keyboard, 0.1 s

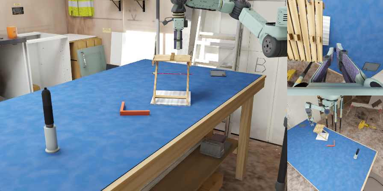R 181 286 1687, 1 100 -1, 4 1 100, 6. Base. Camera 529, 0 32 95, 100 1 0

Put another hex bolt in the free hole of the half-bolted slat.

> a16 r1 s18 e1 x6
